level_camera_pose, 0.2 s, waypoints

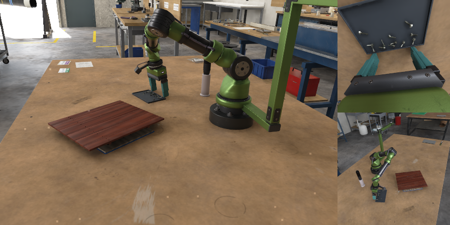R -35 440 1272, 15 98 11, -59 -1 81, 89. Camera 459, 1 40 92, 100 -2 0
R491610568515598511441499581089

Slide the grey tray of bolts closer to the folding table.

R484610563512599510438500578089
